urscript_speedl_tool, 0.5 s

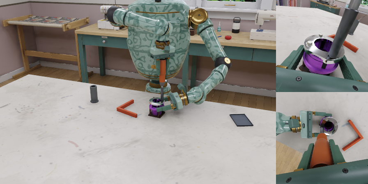R 113 474 1337, 1 100 0, -92 1 -38, 34. L 90 655 1323, -97 21 -9, -9 0 100, 80. Base. Camera 705, -1 40 92, 100 1 0

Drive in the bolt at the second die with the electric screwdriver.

speedl(in_tool([0.000, -0.001, 0.003, 0.00, 0.00, 0.00]), a=5) # right
rq_move(252) # right
speedl(in_tool([0.000, 0.000, 0.000, 0.00, 0.00, 0.00]), a=5) # left
rq_move(98) # left
set_base([0.000, 0.000, 0.000])
